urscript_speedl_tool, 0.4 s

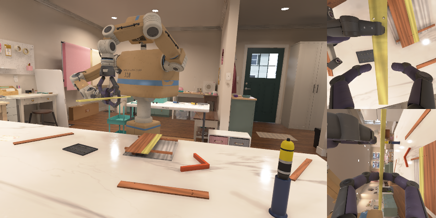R -222 112 1022, 82 0 -58, 0 100 1, 0, tips 0 -10 130, 0 7 131. L -271 100 967, 1 100 0, 84 -1 -55, 42, tips 0 29 130, 0 -29 131. Base. Camera 378, 1 16 99, 100 -4 0

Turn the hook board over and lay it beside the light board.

speedl(in_tool([0.000, 0.000, 0.000, 0.00, 0.00, 0.00]), a=5) # right
rq_move(254) # right
set_thumb([0.000, 0.000, 0.000]) # right
set_index([0.000, 0.000, 0.000]) # right
speedl(in_tool([-0.012, 0.000, 0.045, 0.00, 0.00, 0.00]), a=5) # left
rq_move(171) # left
set_thumb([0.000, 0.000, 0.000]) # left
set_index([0.000, 0.000, 0.000]) # left
set_base([0.000, 0.000, 0.000])
